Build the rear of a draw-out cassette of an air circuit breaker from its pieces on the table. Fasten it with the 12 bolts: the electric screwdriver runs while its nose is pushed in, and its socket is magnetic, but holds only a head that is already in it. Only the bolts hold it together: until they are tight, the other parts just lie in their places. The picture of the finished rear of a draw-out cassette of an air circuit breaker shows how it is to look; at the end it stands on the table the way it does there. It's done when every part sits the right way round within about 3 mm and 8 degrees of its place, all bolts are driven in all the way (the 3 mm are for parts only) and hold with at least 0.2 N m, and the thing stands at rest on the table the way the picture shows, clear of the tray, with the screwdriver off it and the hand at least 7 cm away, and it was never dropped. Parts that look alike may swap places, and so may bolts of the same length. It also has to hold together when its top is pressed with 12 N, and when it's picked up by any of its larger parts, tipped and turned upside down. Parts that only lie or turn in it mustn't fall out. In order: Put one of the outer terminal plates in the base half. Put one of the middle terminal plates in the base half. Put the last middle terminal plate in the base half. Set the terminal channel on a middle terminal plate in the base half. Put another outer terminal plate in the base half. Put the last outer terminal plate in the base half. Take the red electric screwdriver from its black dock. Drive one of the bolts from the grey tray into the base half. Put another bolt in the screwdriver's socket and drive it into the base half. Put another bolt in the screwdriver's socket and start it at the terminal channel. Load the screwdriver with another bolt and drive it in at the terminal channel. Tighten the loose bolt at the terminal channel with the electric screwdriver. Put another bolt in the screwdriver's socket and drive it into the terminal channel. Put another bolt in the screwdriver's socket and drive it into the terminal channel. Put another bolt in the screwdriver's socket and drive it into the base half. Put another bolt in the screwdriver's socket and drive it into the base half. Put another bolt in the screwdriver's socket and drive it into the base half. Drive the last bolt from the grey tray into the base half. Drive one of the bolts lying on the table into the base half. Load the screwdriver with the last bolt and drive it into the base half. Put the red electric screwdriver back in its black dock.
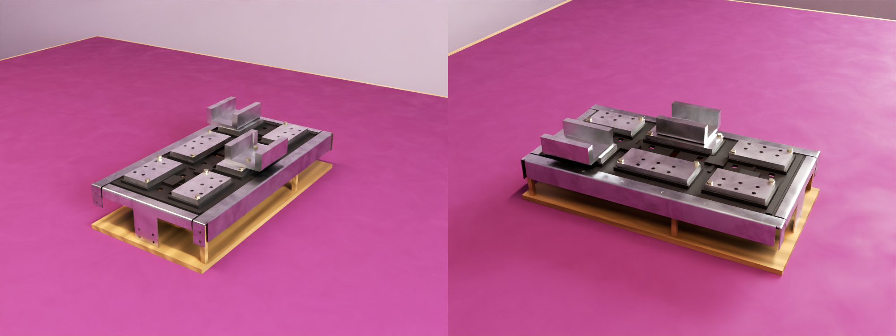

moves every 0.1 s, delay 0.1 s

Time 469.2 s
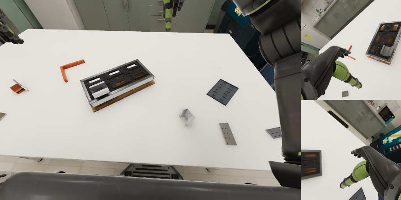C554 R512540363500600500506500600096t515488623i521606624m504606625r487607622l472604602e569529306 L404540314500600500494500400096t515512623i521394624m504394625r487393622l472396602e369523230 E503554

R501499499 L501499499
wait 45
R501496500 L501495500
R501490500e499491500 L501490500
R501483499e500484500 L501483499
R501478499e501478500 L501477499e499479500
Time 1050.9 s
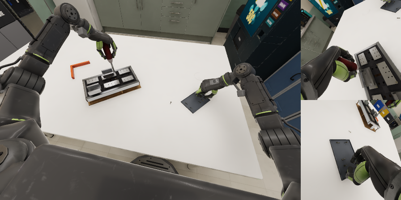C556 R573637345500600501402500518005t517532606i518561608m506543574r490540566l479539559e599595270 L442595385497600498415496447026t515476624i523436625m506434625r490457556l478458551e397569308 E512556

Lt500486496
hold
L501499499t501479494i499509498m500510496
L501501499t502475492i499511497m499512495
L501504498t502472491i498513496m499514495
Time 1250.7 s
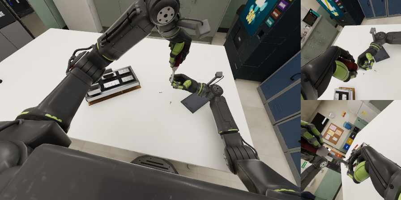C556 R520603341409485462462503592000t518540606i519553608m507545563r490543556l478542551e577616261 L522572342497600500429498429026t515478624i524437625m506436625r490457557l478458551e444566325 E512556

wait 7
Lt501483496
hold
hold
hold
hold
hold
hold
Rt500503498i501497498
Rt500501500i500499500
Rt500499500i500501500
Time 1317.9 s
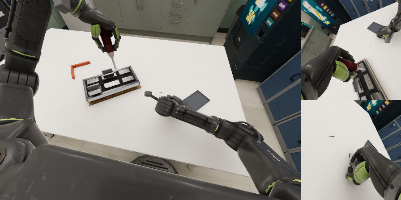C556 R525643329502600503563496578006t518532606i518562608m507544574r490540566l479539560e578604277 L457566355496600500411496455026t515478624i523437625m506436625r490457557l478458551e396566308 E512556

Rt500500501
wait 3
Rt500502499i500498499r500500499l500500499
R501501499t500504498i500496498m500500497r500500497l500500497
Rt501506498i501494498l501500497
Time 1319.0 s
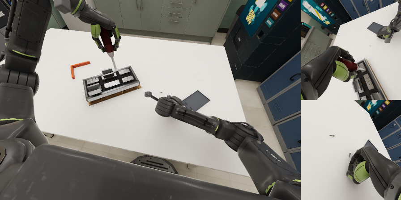C556 R525644329502600503563496578000t518539604i519556606m507544570r490540562l479540556e578604277 L457566355496600500411496455026t515478624i523437625m506436625r490457557l478458551e396566308 E512556

Rm500500497r500500497l500500498
R500501498t500500501i500500501m500500497l500500498
R500502498500500500500t500498501i500501501m500500497r500501498l500501498
Ri500502502m500500499r500502499l500501499
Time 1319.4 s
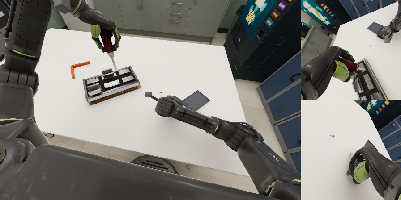C556 R525644330502600504563496578000t518540604i519555605m507544566r490540559l479540553e578605277 L457566355496600500411496455026t515478624i523437625m506436625r490457557l478458551e396566308 E512556

Rt500499501i500500501m500500501r500502501l500501501
Rt500501501i500499501r500501501l500500501
R500501499t500502500i500498500m500501500r500501500
Rt500503500i500497500m500501498r500501498l500501498
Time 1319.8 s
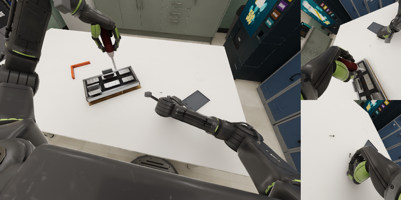C556 R525644330502600504563495577000t518540604i519555606m507544566r490542559l478541554e578605277 L457566356496600500411496455026t515478624i523437625m506436625r490457557l478458551e396566308 E512556

Lm500506498
R500502498500500500500t500503499i500496499m500500498r500501498
hold
hold
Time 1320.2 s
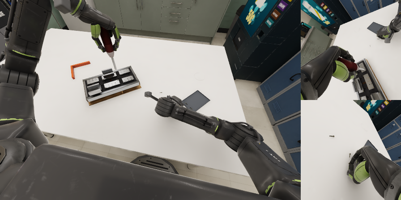C556 R525643330502600505563495577000t518541604i519555606m507545564r490543557l478542552e578605277 L457566356496600500411496455026t515478624i523437625m506436626r490457557l478458551e396566308 E512556

Rr499500499
Rl500500499
hold
Ri501496499e471545462
R500501498
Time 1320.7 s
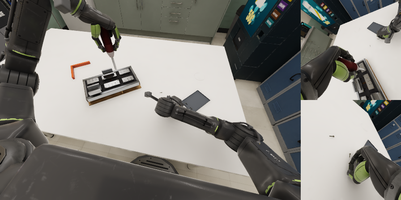C556 R525643330502600505563495577000t518541604i519555606m507545563r490543556l478542551e578605277 L457566356496600500411496455026t515478624i523437625m506436626r490457557l478458551e396566308 E512556

R504500496
R502497498t500501500i500498500m500500501r500500501l501500501
R502492498m500500502r500500502l501499502
R501487498t500502500
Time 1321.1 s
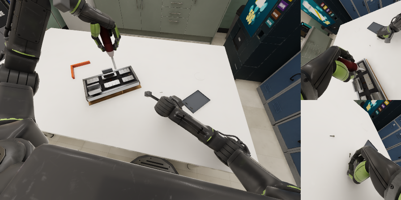C556 R525643329502600504563495577000t518541604i519554606m507545563r490543556l478542551e571615267 L457565356496600500411496455026t515478624i523437625m506436626r490457557l478458551e396565309 E512556

R500488499t500503499i500497499
R500492499t500504499m500500499r500500499
R500495499i501496498l500501499
Rm500500498
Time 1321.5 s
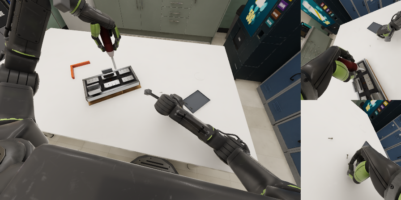C556 R525639329503600504563495577000t518541605i519554607m507545565r490543558l478541553e570614269 L457565355496600500411496455026t515478624i523437625m506436626r490457557l478458551e396565309 E512556

Rt501504498r500501499
Rl500500499
hold
Rr500500499
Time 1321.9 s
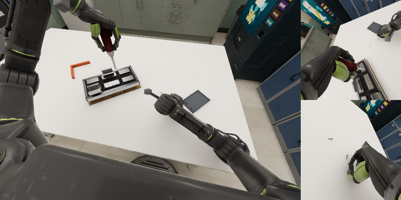C556 R525638329502600504563495577000t518541605i519554607m507545563r490543557l478542551e570614269 L457565355496600500411496455026t515478624i523437625m506436626r490457557l478458551e396565308 E512556

hold
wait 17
R501497499 L502497498
R501493499501498499500 L502496498
R500487499502496498500 L504495498
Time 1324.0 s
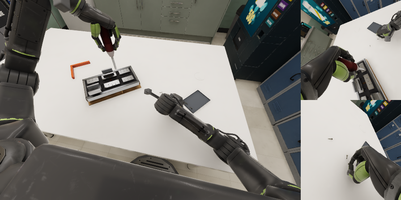C556 R525638329503600504563495577000t518541605i519554607m507545563r490543556l478542551e570614269 L457565355496600500411496455026t515478624i523437625m506436626r490457557l478458551e396565309 E512556

R499478499503494497500e490507494 L506493497
R500472499504491496500e482512489 L508492497500500499500
R500470498505489494500e490506495 L509491496
R500471499507487492500 L510491496500500499500
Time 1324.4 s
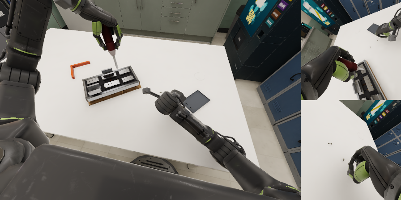C556 R525630329506599508556490583000t518541605i519554607m507545563r490543556l478542551e567616267 L459564355496600500411497455026t515478624i523437625m506436626r490457557l478458551e397565310 E512556

R499475499508486491500 L512492496500500498500
R500478499507487490500 L513493497500500498500
R499480499507487489500 L512493496501500498500
R499481499507487489500 L511493496
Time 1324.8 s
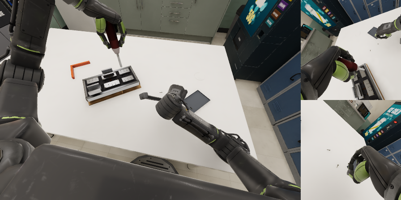C556 R525619330517596521536474590000t518541605i519554607m507545563r490543556l478542551e570614270 L464561354499600500411499455026t515478624i523437625m506436626r490457557l478458551e400564312 E512556

R499483498507488488500 L511494496500500498500
R498485498507489488500 L512494495
R498486499507489488500 L513495495500500498500
R498485499507489487500 L513495496
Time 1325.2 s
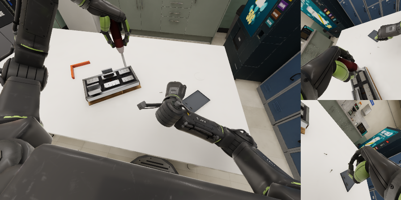C556 R524610330530588536511459591000t518541605i519554607m507545563r490543556l478542551e575609273 L469559352502600500411502455026t515478624i523437625m506436626r490457557l478458551e402564313 E512556

R499486499508490487500 L512496496500500499500
R500488499508490487500 L512496495500500499500
R500488499507491486500 L512496495500500498500
R499489499507492485500 L513495496500500498500
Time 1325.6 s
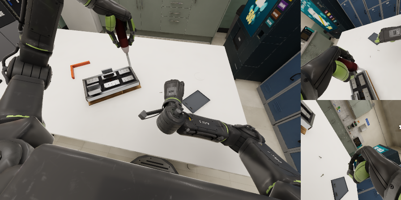C556 R524605331539578550491450586000t518541605i519554607m507545563r490543556l478542551e579605275 L473558351503600500411503455026t515478624i523437625m506436626r490457557l478458551e405563315 E512556

R498489499507492485500e505495502 L513496496
R499489499507493485500e504499499 L513496496500500499500
R499490499508493485500 L513496495500500498500
R499490500508494485500 L513497495
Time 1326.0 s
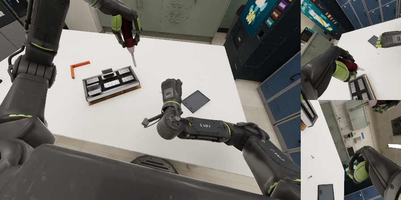C556 R523600331549562562469446578000t518541605i519554607m507545563r490543556l478542551e581602277 L479557350506600500411505455026t515478624i523437625m506436626r490457557l478458551e408563316 E512556

R499491500507494485500 L513498496501500499500
R499492500507495484500 L513498496501500499500
R499493499508495484500 L513498496500500498500
R500493499508496484500 L513497496
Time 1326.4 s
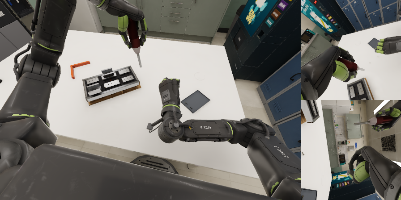C556 R523595332556539573448448568000t518541605i519554607m507545563r490543556l478542551e584599279 L485557348508600500411507455026t515478624i523437625m506436626r490457557l478458551e410564318 E512556

R501493500508496484500 L513497496500500499500
R500493501508496484500e507486506 L513496495500500499500
R500494500508496484500 L513496495500500498500
R500495500508497484500 L512497496
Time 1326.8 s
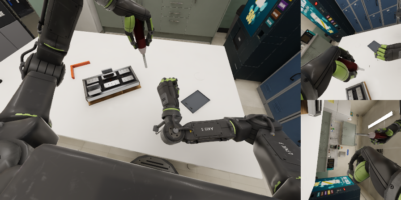C556 R522592333558516580432456558000t518541605i519554607m507545563r490543556l478542551e587594281 L490557347510599500411509454026t515478624i523437625m506436626r490457557l478458551e414564319 E512556

R500496500508498484500 L512498496500500499500
R499495501508499484500 L512498496500500499500
R500495501508499484500 L512498495500500498500
R500495501508498484500e504488505 L512498495
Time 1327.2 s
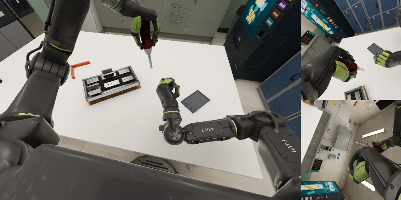C556 R522589333557492582421467552000t518541605i519554607m507545563r490543556l478542551e588590282 L495556346512599500412511454026t515478624i523437625m506436626r490457557l478458551e417564320 E512556

R500496500508498484500 L513498496500500499500
R500497501509499484500 L513498496500500499500
R501497501509500484500 L512498496501500498500
R501497501509500484500 L511498496
